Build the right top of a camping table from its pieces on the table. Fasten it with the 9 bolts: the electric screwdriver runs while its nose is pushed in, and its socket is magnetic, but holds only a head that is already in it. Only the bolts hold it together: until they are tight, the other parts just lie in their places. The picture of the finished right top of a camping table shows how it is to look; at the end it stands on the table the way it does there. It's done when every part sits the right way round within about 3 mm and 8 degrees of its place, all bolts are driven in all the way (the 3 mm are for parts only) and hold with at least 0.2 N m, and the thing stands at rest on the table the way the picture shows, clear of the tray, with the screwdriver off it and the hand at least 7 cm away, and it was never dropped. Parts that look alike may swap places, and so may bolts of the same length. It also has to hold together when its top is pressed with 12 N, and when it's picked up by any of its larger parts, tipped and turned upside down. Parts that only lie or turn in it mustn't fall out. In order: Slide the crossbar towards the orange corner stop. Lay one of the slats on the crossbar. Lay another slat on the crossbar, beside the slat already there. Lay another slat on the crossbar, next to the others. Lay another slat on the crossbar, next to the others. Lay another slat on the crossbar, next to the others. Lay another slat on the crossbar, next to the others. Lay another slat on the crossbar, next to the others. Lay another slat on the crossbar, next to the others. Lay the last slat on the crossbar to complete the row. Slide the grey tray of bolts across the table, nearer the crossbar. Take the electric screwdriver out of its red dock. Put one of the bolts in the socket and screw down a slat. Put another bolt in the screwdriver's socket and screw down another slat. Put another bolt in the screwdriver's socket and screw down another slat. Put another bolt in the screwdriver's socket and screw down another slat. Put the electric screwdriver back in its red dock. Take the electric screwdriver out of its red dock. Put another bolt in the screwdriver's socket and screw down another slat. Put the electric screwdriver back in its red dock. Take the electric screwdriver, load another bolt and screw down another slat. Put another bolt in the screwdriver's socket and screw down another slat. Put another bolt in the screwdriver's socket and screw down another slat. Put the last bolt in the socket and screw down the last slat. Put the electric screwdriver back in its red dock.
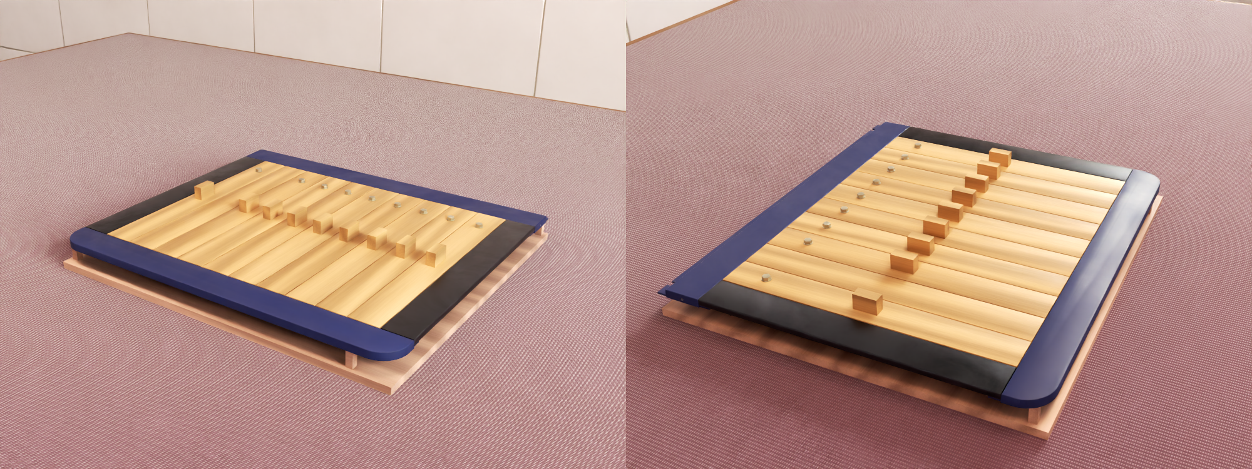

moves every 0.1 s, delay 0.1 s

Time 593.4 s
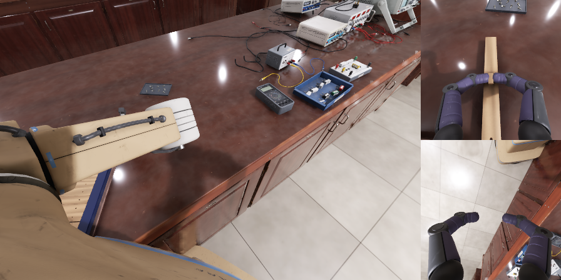C550 R625575275498600500421499561039t500472630i500527631e617502222 L421646385490563577599500513002t500510629i500491630e478573318 E528550

L500507498
L499504498
hold
hold
hold
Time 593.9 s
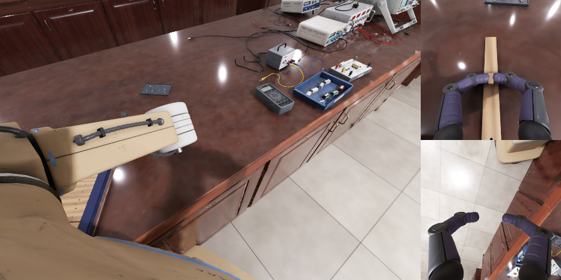C550 R625575275498600500421499561039t500472630i500527631e617502222 L421650384490563577599500513003t500510629i500491630e478574318 E528550

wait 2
Lt500492495i500514491
L500499499t500496498i500507496
Lt500501500i500500501
Lt500503500i500498500
Lt500505500i500496500
Lt500512501i500487500
Lt500513502i500485500
Lt500512502
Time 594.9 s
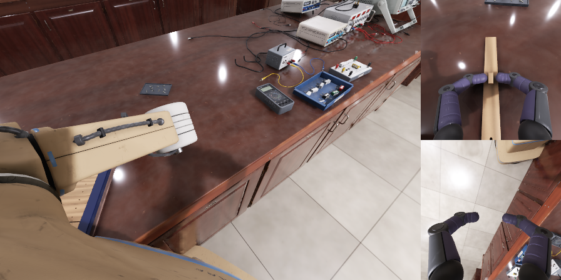C550 R626575275498600500421499561039t500472630i500527631e617502222 L421649384490563577599500513020t500519629i500483630e478574318 E528550

Lt500503500i500495500
Lt500499499i500500501
Lt500497499
Lt500498500i500502500
hold
L499498499
L499496499
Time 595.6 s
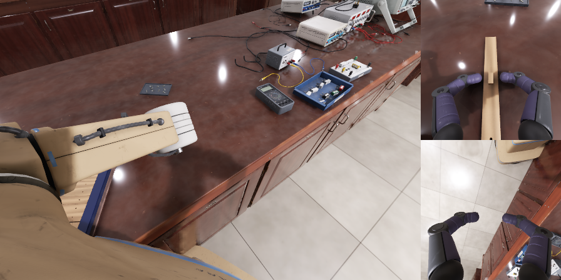C550 R625575275498600500421499561039t500472630i500527631e617502222 L421649384490563577599500513030t500524630i500477630e478574318 E528550

L500489499
L500482500e507488502
L500480499
L499483499
L499489499
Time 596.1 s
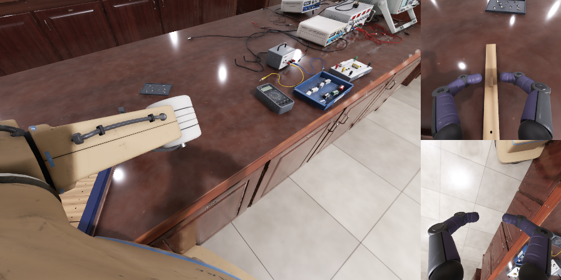C550 R625575275498600500421499561039t500472630i500527631e617502222 L421643384490563577599500513030t500524630i500477630e480570319 E528550

L499495500
hold
hold
L499499499
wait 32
L498499500500498499500
L496499501500495497500
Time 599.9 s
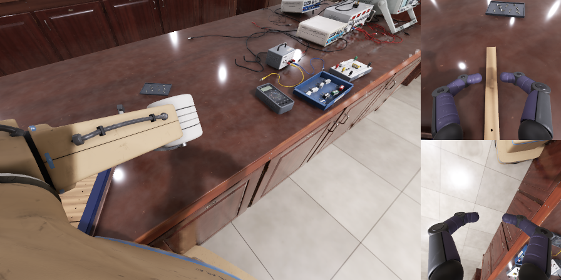C550 R625575275498600500421499561039t500472630i500527631e617502222 L421641384490563577599500513030t500524630i500477630e481569318 E528550

L493499503499491494500
L489499506498485490500
L486499508498479486500
L485499509497474482500e486475519
L486498509495470479500
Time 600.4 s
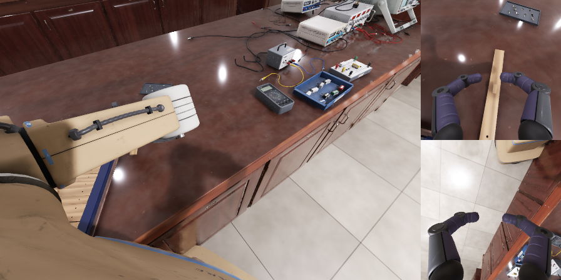C550 R625575275498600500421499561039t500472630i500527631e617502222 L416641387481567572591484539030t500524630i500477630e477562324 E528550

L489498508493469478500
L494498505491470478500
L499497503490472479500
L504498500489473479500
L508498497486473479500e472479513
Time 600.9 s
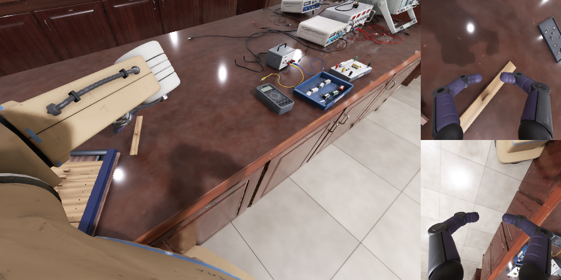C550 R625575275498600500421499561039t500472630i500527631e617502222 L413642390477582552553466578030t500523630i500477630e468550332 E528550

L511498494483474480500
L513498491481475481500
L513498489481478483500
L511498488483483486500e462504507
Re499501504 L507499488486488490500
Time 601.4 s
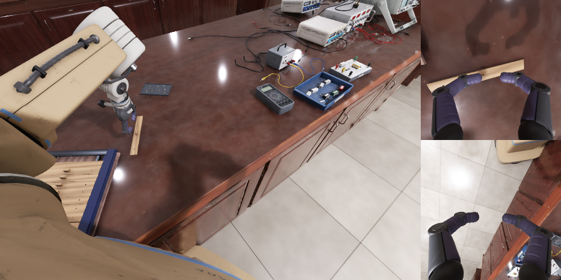C550 R626575275498600500421499561039t500472630i500527631e618502222 L421642386493599514498486599030t500523630i500477630e448542339 E528550

L504500489489493493500
L502500493493496496500
hold
hold
hold
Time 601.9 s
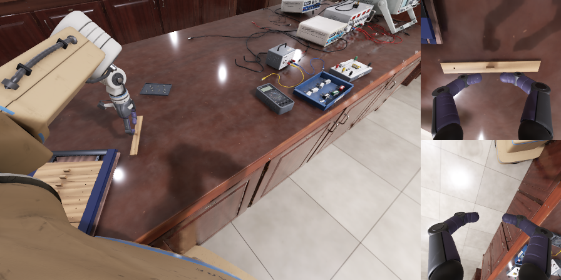C550 R626575275499600500421499561039t500472630i500527631e618502222 L423641383501600500487500599030t500523630i500477630e441543340 E528550

hold
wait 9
L500501498
L501505498
L501510498500501500500e499515499
L500512498501502500500
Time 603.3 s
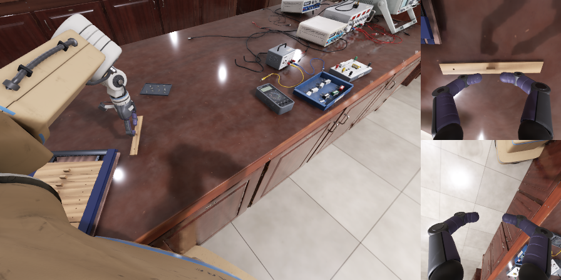C550 R626575275498600500421499561039t500472630i500527631e618502222 L423643383501600500488500599030t500523630i500477630e441544340 E528550

L500513498
L500511498
L500508498
L500504499
L500502499
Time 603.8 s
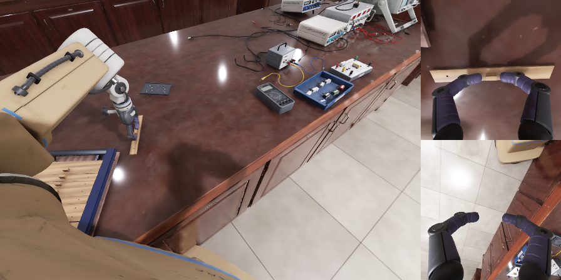C550 R625574275499600500421499561039t500472630i500527631e617502222 L423649382501600500489500599030t500523630i500477630e440550339 E528550

hold
hold
Li500502500
Lt500495498i500510496
Lt500489495i500519491
Lt500483491i500524485
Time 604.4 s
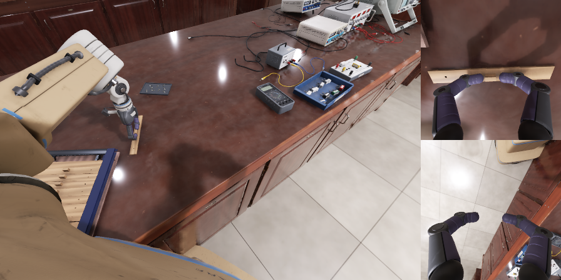C550 R626574275498600500421499561039t500472630i500527631e617502222 L423649383501600500489500599021t500520628i500483628e440551339 E528550

Lt500487494i500518490
Lt500486494i500519490
Lt500486493i500520489
Lt500485492i500522488
Lt500485492i500521488
Lt500487493i500519489
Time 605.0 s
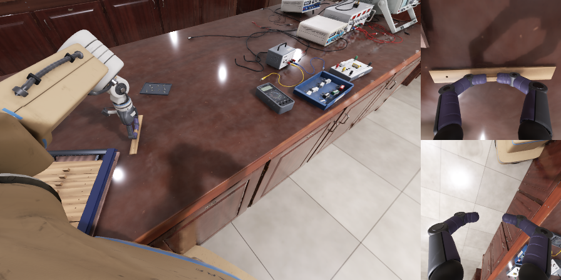C550 R625574275498600500421499561039t500472630i500527631e617502222 L423649383501600500489500599013t500516629i500487628e440551339 E528550

Lt500488494i500517491
Lt500489495i500515492
Lt500490495
Li500514493
Lt500491495i500513493
Li500513494
Lt500491496
Li500512494
Lt500492496
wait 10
L500498498
L500496498
L500490498
L500482498
L498477496500498500500
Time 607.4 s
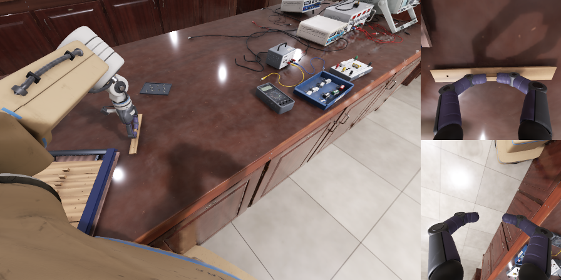C550 R625574275499600500421499561039t500472630i500527631e617502222 L423647382501600500489500599013t500516629i500487629e441549339 E528550

L495474493500495500500
L489475489501489500500t500493497e508483500
L482477484502483499500
L476483480503477499500
L472489476503473499500i500511494
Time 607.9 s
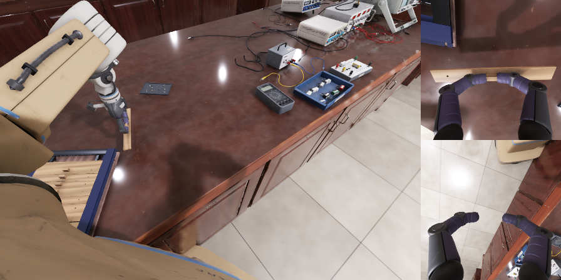C550 R625574275498600500421499561039t500472630i500527631e617502222 L417635378502600503471497596013t500516629i500487629e445540339 E528550

L469493474504470498500
L468494474504470497500
L467495473503469497500
L465495471503466497500
L465494472504467496500
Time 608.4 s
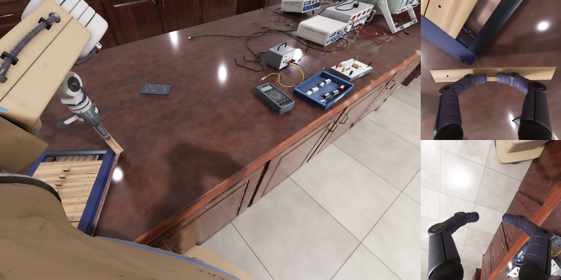C550 R626574275498600500421499561039t500472630i500527631e617502222 L401633365502599511425494565013t500516629i500487629e439533339 E528550

L468494473504469495500
L469496474503470495500t500494497
L470498475503471495500
L473502479503475496500
L478506482503479496500
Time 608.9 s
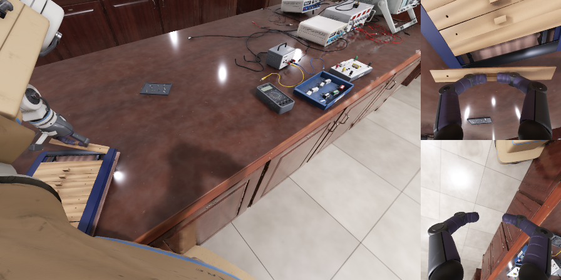C550 R626574275498600500421499561039t500472630i500527631e618502222 L384631353502598519401499515013t500516629i500487629e424528337 E528550

L484511487502485497500
L491514492501491499500
L496514495501496500500
L499511497
L500508499500500500500
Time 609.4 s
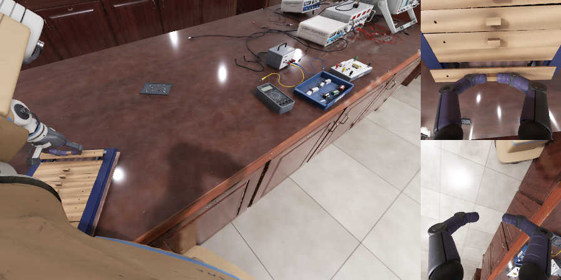C550 R626574275498600500421499561039t500472630i500527631e618502222 L378638349502598522400503496013t500516629i500487629e414532335 E528550

L500504499
L501501499
hold
hold
hold
hold
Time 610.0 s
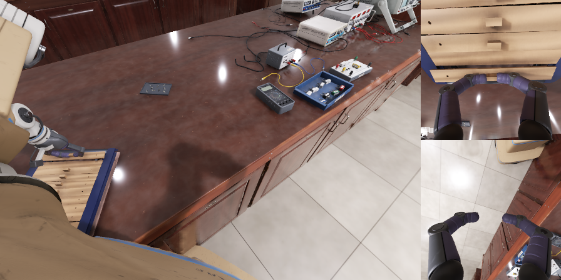C550 R626574275499600500421499561039t500472630i500527631e618502222 L378640349502598522400503496013t500516629i500487629e413534335 E528550

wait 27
L500499498
L499500499
L499500499501500499500
L499501499
L498502499501500499500
L498501499500500499500
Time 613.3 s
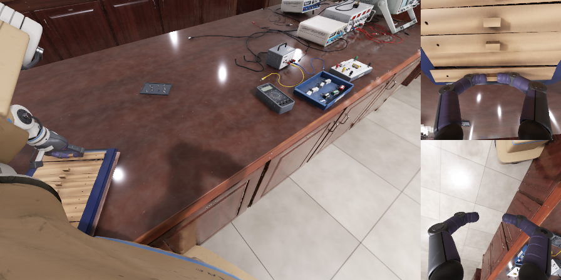C550 R626574275499600500421499561039t500472630i500527631e618502222 L377642349503597522400504496013t500516629i500487629e412535335 E528550

L498500498
hold
L499499497
L499499498499500502500i500511493
L499500498
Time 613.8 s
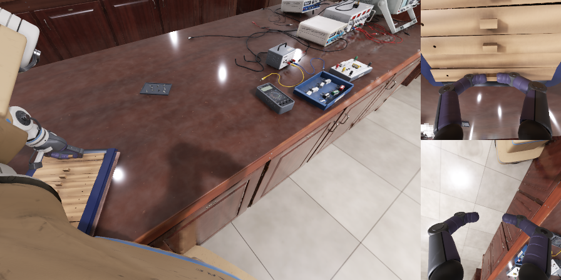C550 R626574275499600500421499561039t500472630i500527631e618502222 L377642349503598522400504496013t500516629i500487629e411536335 E528550

L499501499496500502500
L499501499493500501500
L499501499491500501500i500512493
L499500499489500500500
L499500499490500500500i500513492
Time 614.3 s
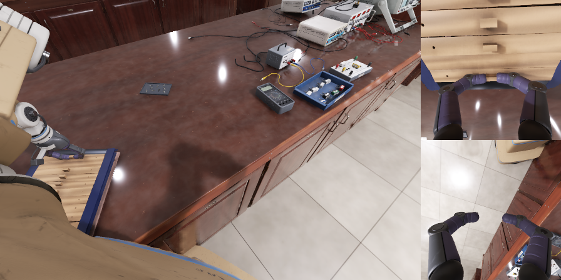C550 R626574275498600500421499561039t500472630i500527631e617502222 L376643349501599512400501496013t500516629i500487628e413537336 E528550

L499500499492500500500t500493497
hold
L499499498498500500500
hold
hold
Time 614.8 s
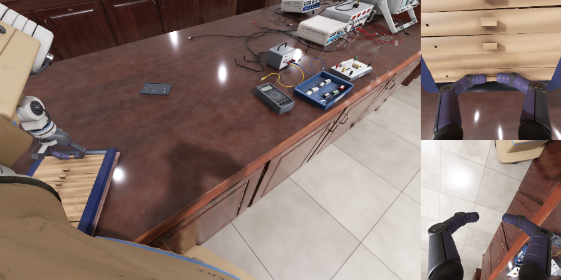C550 R626574275498600500421499561039t500472630i500527631e617502222 L376644349501600502400501496013t500516629i500487628e414538336 E528550

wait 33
Lt500496499i500508496
Lt500499500i500501500
L500498498t500502500i500498500
Lt500504500i500496500
Lt500508501i500494500
L500499499t500506500i500492501
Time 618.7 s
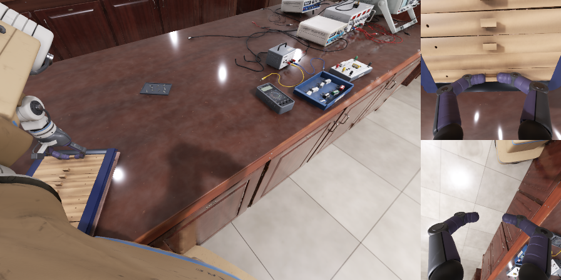C550 R626574275499600500421499561039t500472630i500527631e618502222 L376644349501600501400501496019t500519629i500483629e414538336 E528550

Li500495501
Lt500502501i500497501
Li500499501
hold
L501498499
L500496499t500501501
L500490499t500501501
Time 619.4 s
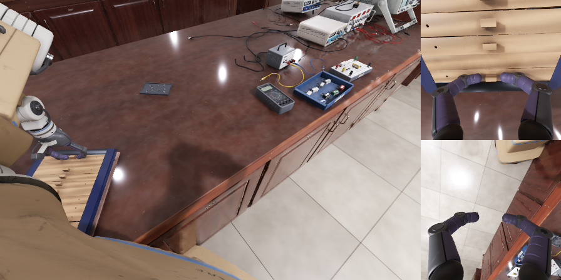C550 R626574275499600500421499561039t500472630i500527631e618502222 L376644349501600502400501496030t500524630i500477630e414538336 E528550

L500481498
L501477498t500499500
L501479499
L500485499
L500491499
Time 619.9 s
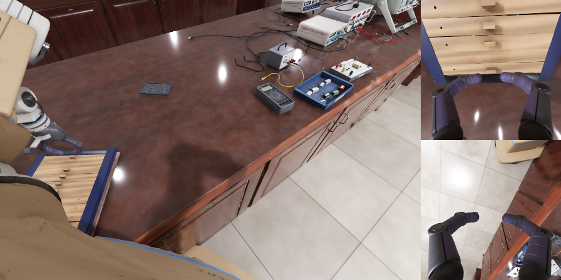C550 R626574275499600500421499561039t500472630i500527631e618502222 L376636349501600502400501496030t500524631i500477630e416532336 E528550

hold
hold
hold
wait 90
Lt500497503i500502498
Lt500492508i500505495
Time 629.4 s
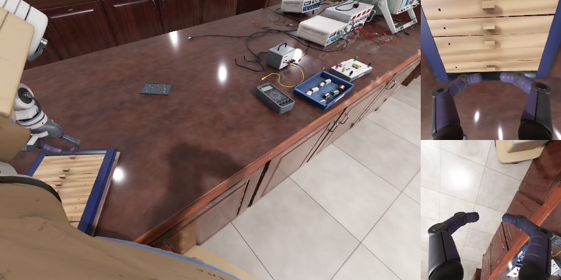C550 R626574275499600500421499561039t500472630i500527631e618502222 L376634349501600501400501496029t500523631i500477630e416531336 E528550

Lt500483512i500510485
Lt500482511i500509484
Lt500485506
Lt500492503
Li500501495
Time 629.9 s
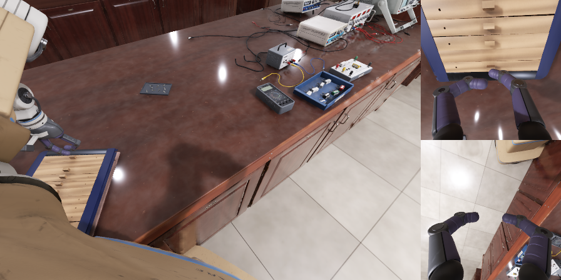C550 R626574275499600500421499561039t500472630i500527631e618502222 L376634349501600501400501496000t500502645i500488613e416531336 E528550

hold
Lt500499500i500501497
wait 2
L500497498
L501493499
L501489499
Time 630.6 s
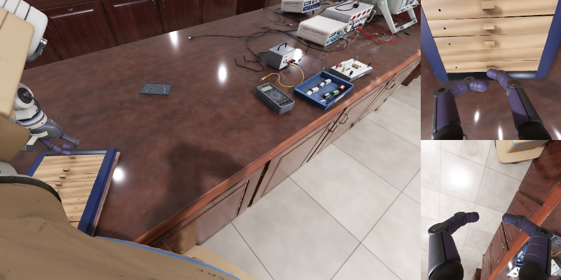C550 R626574275499600500421499561039t500472630i500527631e618502222 L376634349501600501400501496000t500500646i500489609e416531336 E528550

L501486499
L500487499
L500489499
L500492498
hold
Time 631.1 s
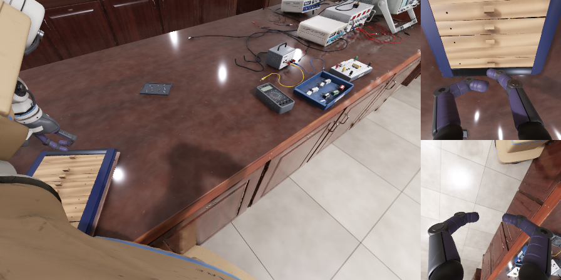C550 R626574275499600500421499561039t500472630i500527631e618502222 L376628349501600502400501496000t500500646i500489609e417527336 E528550

hold
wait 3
B501499500
B507496500
B517491500
B527486500
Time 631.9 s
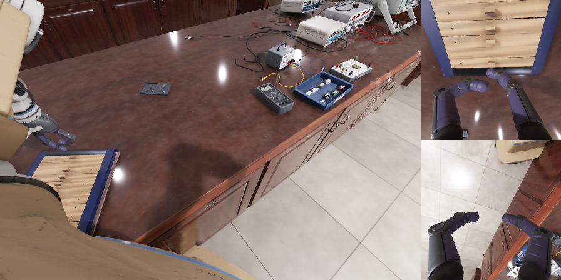C550 R626574276499600500421499561039t500472630i500527631e620502224 L377628349501600502400501496000t500500646i500489609e420527337 E528550

B533482500
B537480500
B538479500
B533482500
B527485500
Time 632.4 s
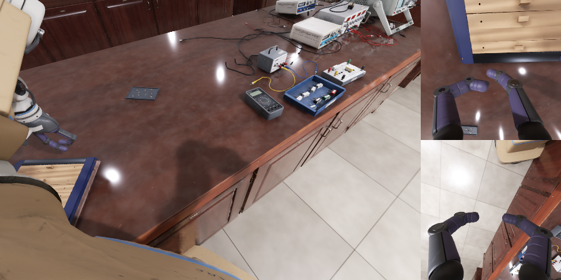C550 R626575275498600500421499561039t500472630i500527631e617502222 L376628349501600501400501496000t500500646i500489609e417527335 E528550

B518490499
hold
hold
hold
hold
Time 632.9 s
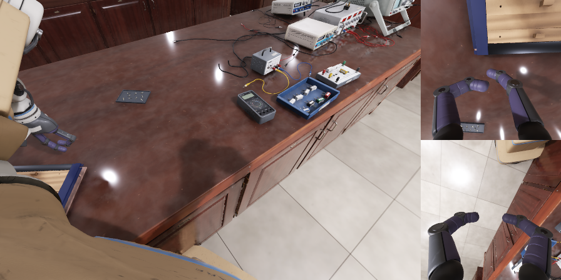C550 R625574275499600500421499561039t500472630i500527631e618502221 L376628348501600502400501496000t500500646i500489609e417527335 E528550

hold
hold
hold
hold
hold
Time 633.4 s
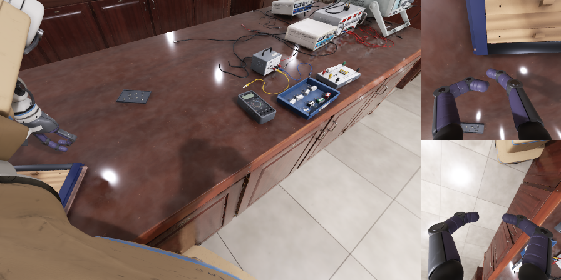C550 R626574275498600500421499561039t500472630i500527631e618502222 L376628349501600501400501496000t500500646i500489609e417527335 E528550

hold
hold
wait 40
L500497499
L500492499
L501488498
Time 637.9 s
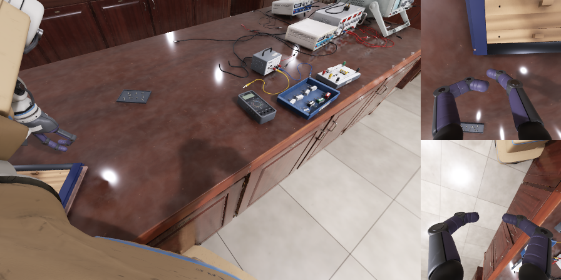C550 R626574275499600500421499561039t500472630i500527631e618502222 L376627349501600501400501496000t500500646i500489609e418527335 E528550

L501485498
L501485498
L500486498
L500489499
hold
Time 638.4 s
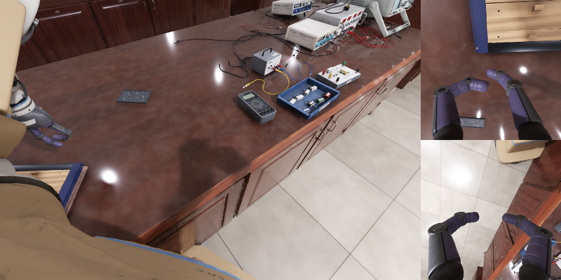C550 R626574275499600500421499561039t500472630i500527631e618502222 L376621348501600502400501496000t500500646i500489609e419522335 E528550

hold
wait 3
L499498499
L493494504501499503500
L481486515503498509500e509503503
L469474530506498516500e517507506
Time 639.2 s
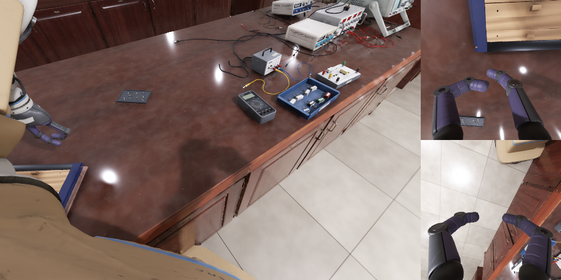C550 R626574275499600500421499561039t500472630i500527631e618502222 L374619350498600502400498495000t500500646i500489609e420522335 E528550

L462461547509498522500e523510508
L466448566513500526500e528513509
L482438584516504528500e534518509
L510436597518509526500e540523507
L547443606519515522500e543528505
